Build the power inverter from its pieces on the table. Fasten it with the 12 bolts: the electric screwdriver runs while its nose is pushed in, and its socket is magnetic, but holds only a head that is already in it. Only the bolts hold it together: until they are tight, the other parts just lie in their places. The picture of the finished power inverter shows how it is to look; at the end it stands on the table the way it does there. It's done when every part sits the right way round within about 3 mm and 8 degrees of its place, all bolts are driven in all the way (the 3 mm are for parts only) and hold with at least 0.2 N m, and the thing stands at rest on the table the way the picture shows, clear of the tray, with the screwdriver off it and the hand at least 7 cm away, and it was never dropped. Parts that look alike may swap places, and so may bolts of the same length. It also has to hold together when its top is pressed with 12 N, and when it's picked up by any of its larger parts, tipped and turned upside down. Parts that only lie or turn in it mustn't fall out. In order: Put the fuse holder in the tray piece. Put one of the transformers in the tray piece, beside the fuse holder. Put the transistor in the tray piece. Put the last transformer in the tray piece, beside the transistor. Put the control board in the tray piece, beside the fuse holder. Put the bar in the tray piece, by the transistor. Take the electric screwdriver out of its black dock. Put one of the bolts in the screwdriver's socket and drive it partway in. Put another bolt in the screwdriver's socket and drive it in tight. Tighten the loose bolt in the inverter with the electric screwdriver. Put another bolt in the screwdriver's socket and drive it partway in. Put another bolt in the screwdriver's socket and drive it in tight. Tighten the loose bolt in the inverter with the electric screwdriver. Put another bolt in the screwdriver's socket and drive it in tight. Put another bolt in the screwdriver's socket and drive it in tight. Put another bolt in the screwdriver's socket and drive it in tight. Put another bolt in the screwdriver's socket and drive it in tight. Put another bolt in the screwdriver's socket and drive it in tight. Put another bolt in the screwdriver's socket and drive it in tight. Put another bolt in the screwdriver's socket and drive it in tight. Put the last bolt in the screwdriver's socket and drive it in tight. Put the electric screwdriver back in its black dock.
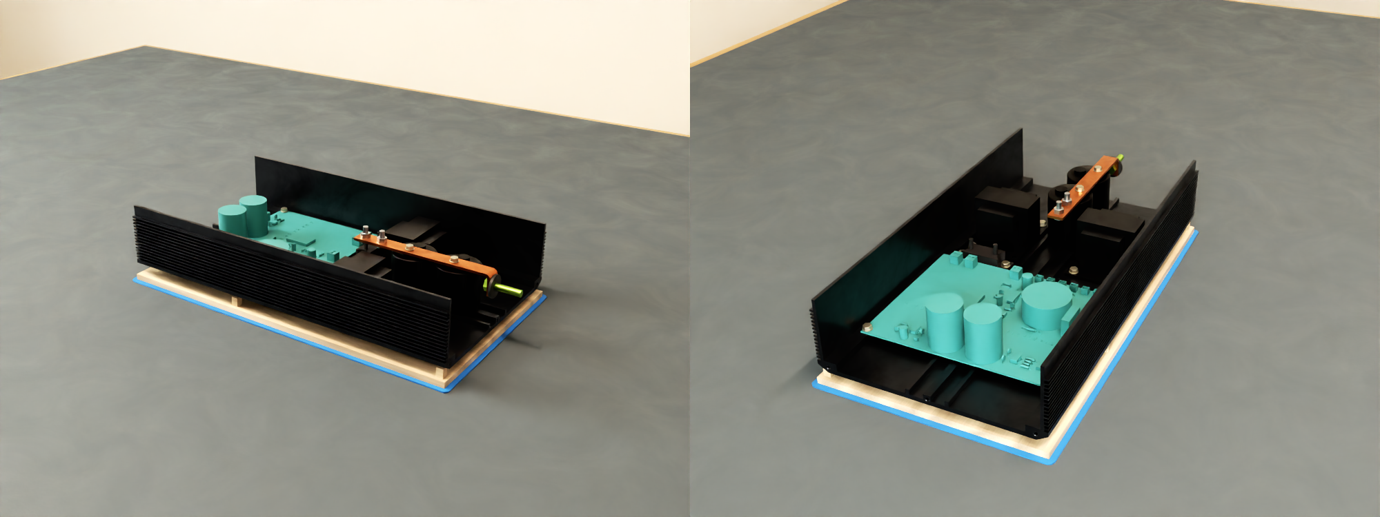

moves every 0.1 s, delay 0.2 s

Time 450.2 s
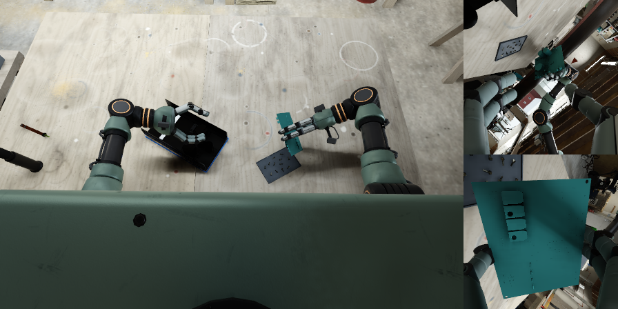C569 R543672337413547486464420452100t500441646i512558646m488558647e582623270 L480666338598517499513429570062t500540645i512461647m488461646e428627264

R453487489507498524500 L507506496496500492500
R451487488508499525500
R452488487509500523500 L500500498500500500500
R457489489508501521500
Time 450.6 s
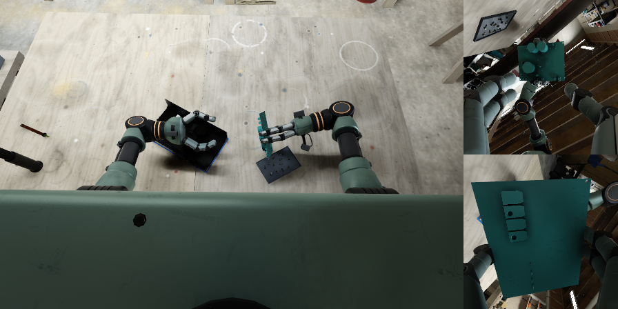C569 R522666333402514486496419442100t500441646i512558646m488558647e572626268 L484668337600501498502434575062t500540645i512461647m488461646e432626269

R464490491506502517500
R477493495504501511500
R489496497502501506500
R496497498
